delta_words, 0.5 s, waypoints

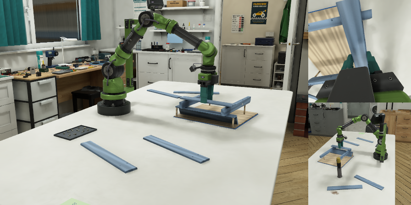R 237 326 1370, -1 100 0, -60 -1 -80, 43. Camera 430, 0 24 97, 100 0 0

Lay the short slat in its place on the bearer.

R down 4 away 4 tipaway 1 close 23
